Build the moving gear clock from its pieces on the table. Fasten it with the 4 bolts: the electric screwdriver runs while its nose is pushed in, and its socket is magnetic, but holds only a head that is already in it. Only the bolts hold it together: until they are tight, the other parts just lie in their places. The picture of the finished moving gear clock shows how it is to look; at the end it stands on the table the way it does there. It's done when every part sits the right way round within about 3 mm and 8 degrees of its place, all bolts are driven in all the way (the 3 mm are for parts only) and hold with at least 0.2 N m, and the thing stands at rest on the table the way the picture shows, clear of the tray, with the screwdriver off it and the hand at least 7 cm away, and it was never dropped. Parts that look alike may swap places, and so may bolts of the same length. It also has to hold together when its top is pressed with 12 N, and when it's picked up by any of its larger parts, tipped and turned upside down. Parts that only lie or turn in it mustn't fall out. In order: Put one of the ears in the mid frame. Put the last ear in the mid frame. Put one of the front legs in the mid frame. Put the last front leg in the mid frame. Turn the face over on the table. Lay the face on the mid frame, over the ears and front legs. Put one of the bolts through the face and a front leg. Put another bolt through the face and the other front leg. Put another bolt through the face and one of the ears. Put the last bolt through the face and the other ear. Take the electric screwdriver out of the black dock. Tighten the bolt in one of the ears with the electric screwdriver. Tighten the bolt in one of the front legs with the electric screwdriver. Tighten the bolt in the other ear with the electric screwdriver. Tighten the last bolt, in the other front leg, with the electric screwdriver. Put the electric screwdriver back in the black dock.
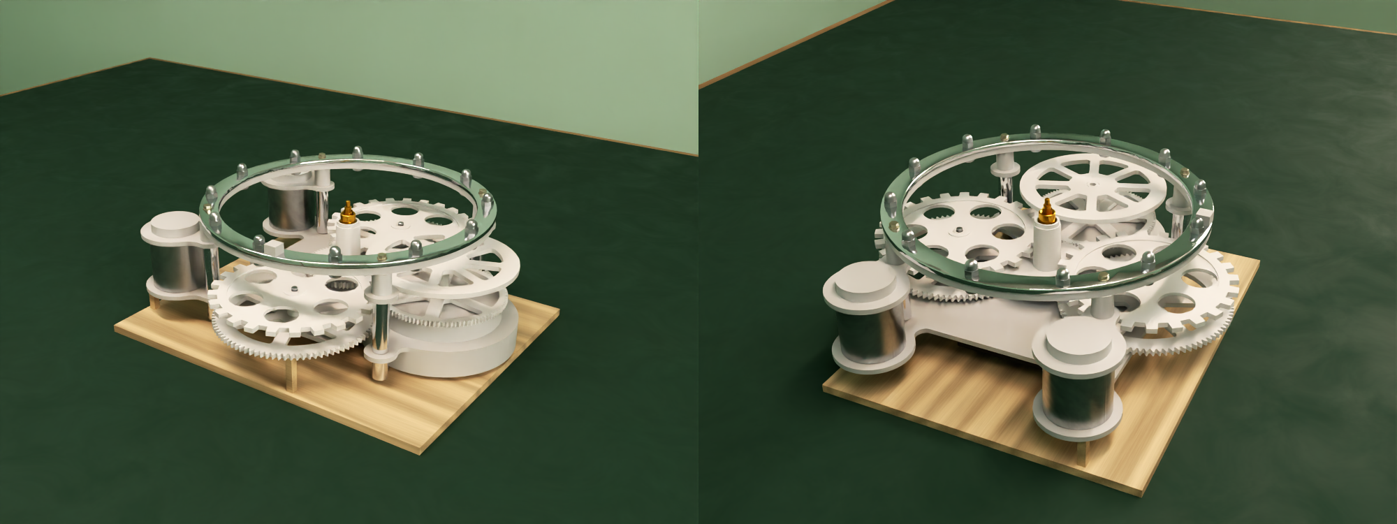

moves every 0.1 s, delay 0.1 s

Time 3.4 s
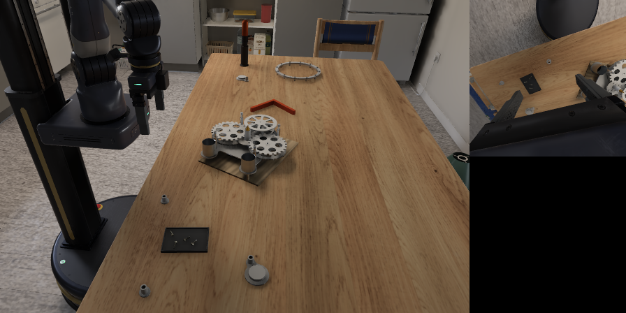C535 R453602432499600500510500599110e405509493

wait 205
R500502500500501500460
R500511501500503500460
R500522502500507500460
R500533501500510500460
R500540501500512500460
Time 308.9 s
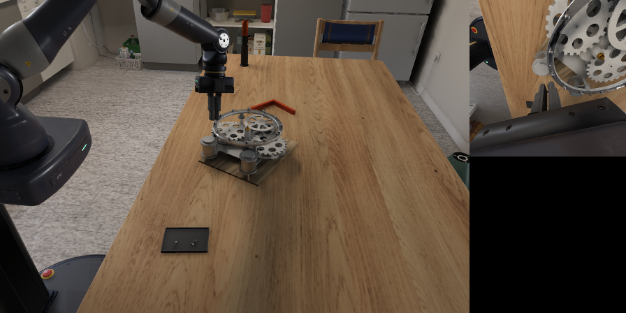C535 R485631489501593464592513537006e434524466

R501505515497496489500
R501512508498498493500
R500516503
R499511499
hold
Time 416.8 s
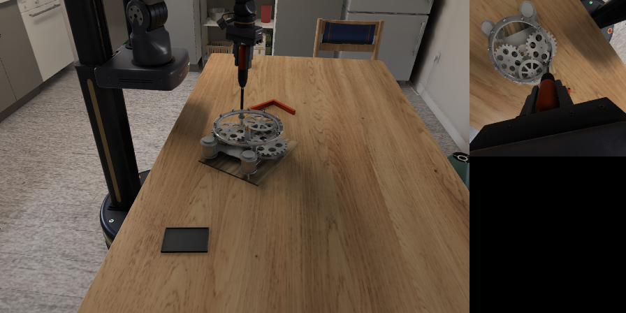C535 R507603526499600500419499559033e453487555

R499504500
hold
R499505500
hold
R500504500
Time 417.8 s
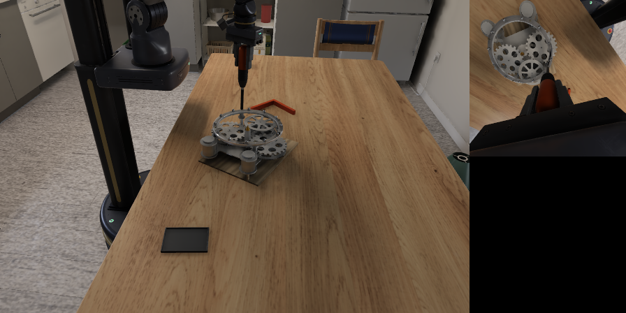C535 R507603526499600500419499559033e453487555

R500505500
hold
hold
R499504500
hold
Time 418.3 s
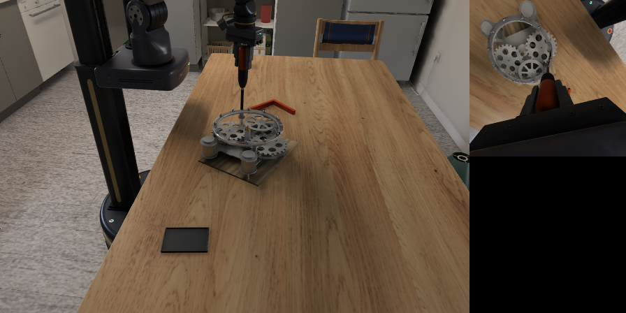C535 R507603526498600500419499559033e453487554

hold
R500504500
hold
R499505500
hold
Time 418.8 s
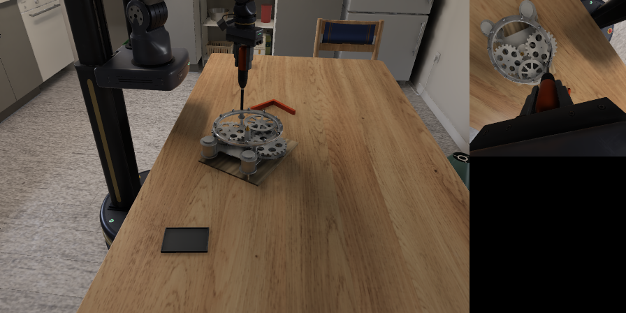C535 R507603526498600500419499559033e454487554

R499504500
hold
hold
R500504500
R500505500
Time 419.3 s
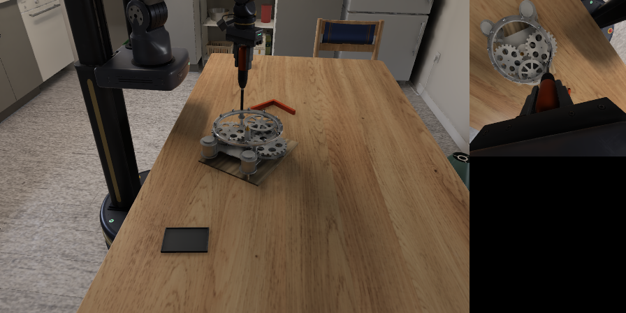C535 R507604526499600500419499559033e453487554

hold
hold
R499504500
hold
hold
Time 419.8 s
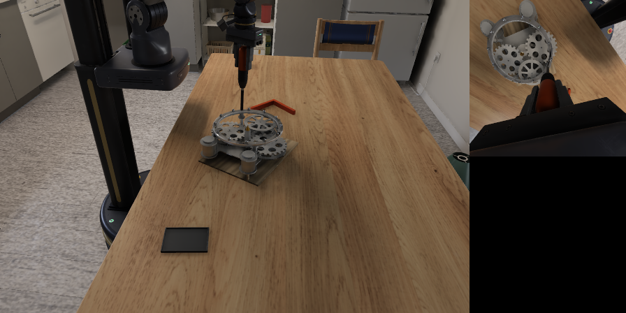C535 R507604526498600500419499559033e454487554

R500505500
hold
hold
hold
hold
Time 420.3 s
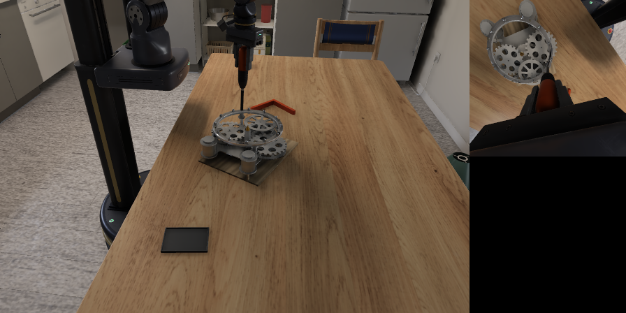C535 R507604526498600500419499559033e454487554

hold
hold
hold
R499505500
hold
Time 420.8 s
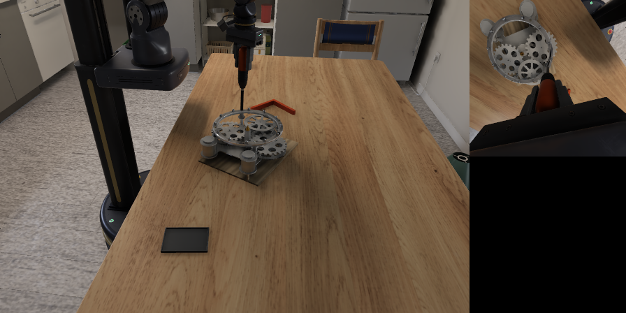C535 R507604526498600500419499558033e454487554

hold
hold
hold
hold
hold
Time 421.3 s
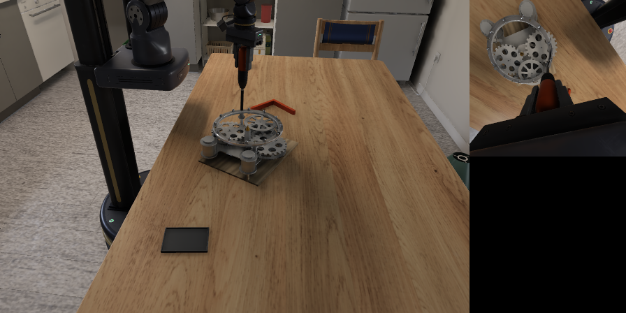C535 R507604526499600500419499559033e454487554

hold
hold
hold
hold
hold
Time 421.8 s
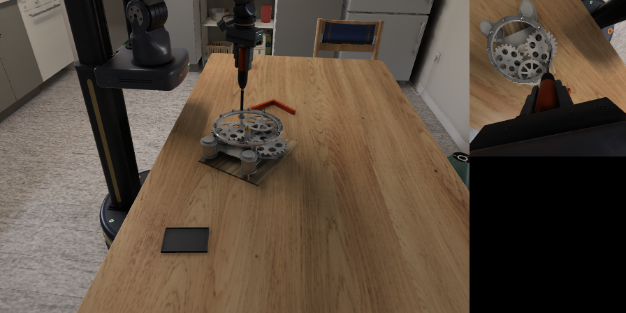C535 R507604526499600500419499559033e454487554

hold
hold
hold
hold
hold
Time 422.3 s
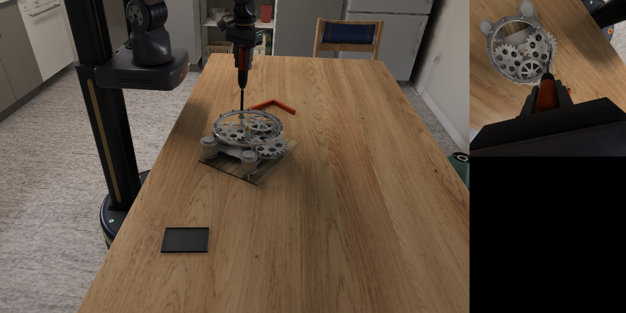C535 R507604526499600500419499559033e454487554

hold
hold
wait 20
R500503500
R500498500
R500493500
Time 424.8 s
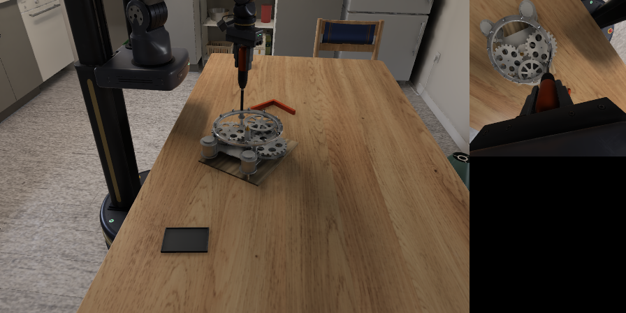C535 R507604526498600500419499559033e454487554

R499489500
R499484499
R500481495
R502482486
R504488470
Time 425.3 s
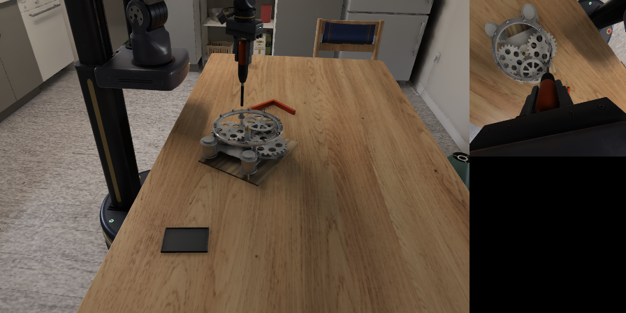C535 R508598525499600500419499559033e450486556

R506496457
R508499451
R508499449
R507500451
R507500451
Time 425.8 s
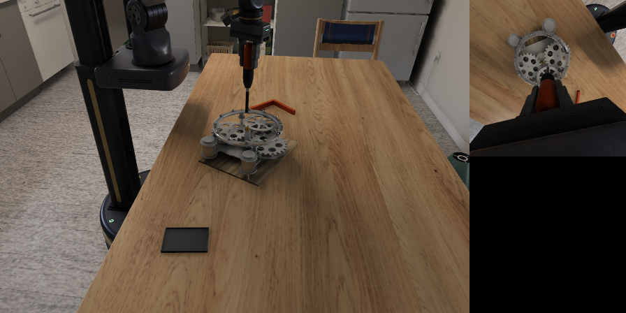C535 R512595503499600501419499559033e456490545

R507499452
R507499453
R506501459
R504504467
R502509482
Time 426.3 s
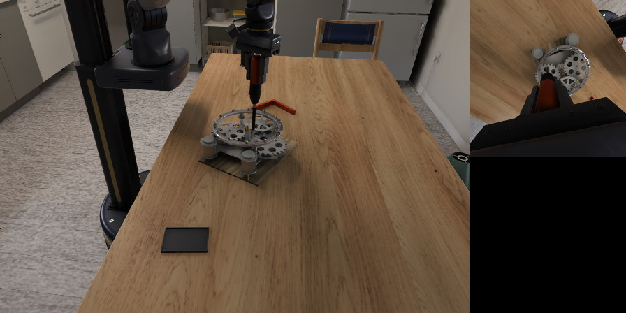C535 R516596477499600501419498559033e463500530

R501511494
hold
R499500501
hold
hold
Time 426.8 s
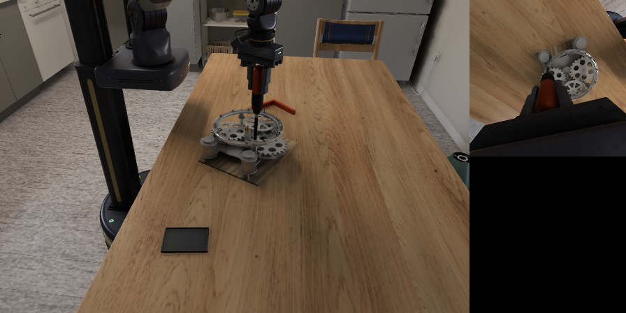C535 R517600472499600500419499559033e465504527

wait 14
R499500501
R500503501
R500505501
R500505500
R499506501
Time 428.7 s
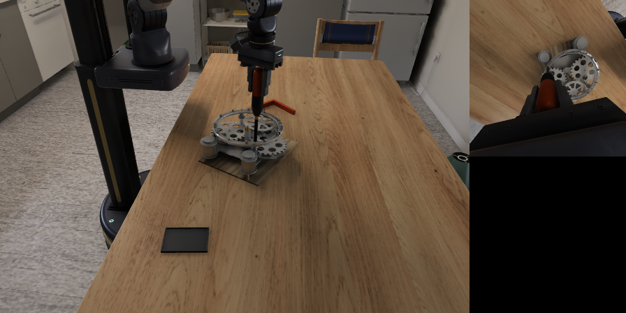C535 R517602472499600500419499559033e465504526

R499506501
hold
R500504501
R500505501
hold
